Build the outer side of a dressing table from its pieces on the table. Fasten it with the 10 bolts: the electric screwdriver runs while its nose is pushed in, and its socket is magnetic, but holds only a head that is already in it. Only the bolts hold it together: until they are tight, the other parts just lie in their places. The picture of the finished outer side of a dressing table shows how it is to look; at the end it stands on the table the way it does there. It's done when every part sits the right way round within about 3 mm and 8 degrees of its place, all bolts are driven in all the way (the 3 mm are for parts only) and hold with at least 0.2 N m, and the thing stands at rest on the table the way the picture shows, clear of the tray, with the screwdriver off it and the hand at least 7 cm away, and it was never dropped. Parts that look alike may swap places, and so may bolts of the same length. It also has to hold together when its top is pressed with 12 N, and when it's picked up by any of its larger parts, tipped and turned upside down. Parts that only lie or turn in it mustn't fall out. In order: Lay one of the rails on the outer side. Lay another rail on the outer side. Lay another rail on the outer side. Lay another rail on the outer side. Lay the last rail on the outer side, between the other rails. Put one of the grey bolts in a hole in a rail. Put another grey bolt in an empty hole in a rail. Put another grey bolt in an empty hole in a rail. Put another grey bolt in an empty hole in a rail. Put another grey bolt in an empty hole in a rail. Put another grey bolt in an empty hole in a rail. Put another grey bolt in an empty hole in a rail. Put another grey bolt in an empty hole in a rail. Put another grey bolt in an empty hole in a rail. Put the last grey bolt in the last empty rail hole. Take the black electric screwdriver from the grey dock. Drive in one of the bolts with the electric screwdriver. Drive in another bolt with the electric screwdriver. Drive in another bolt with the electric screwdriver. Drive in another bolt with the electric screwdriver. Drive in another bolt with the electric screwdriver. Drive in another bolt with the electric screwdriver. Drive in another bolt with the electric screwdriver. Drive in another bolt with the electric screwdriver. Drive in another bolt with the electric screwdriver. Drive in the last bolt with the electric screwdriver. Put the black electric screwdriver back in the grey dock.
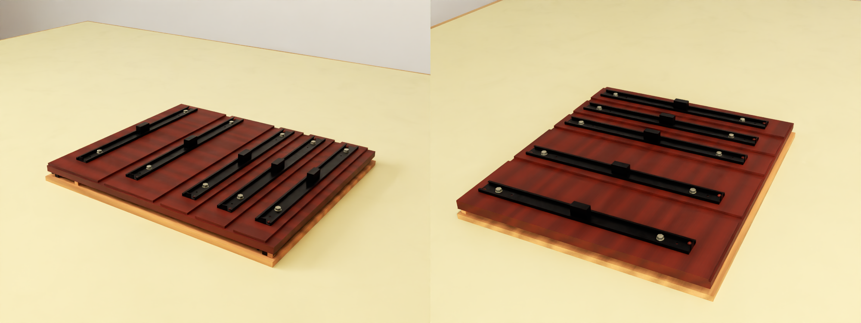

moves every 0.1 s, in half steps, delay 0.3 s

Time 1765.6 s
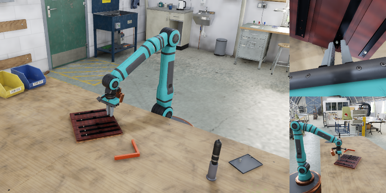C525 R456709617497600503416496553016

hold
hold
hold
hold
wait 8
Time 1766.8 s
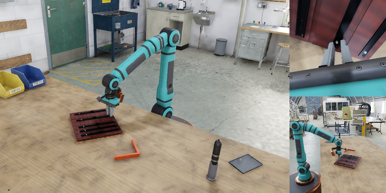C525 R456709617497600503416496553016

hold
hold
hold
hold
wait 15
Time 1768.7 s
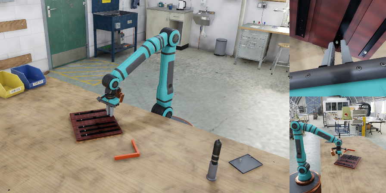C525 R456709617497600503416496553016

hold
hold
hold
hold
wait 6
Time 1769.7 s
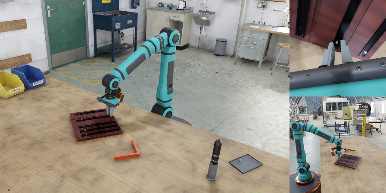C525 R456709617497600503416496553016

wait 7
R502494499
R506476498500496500500
R514458496500490500500
R545454486500474500500
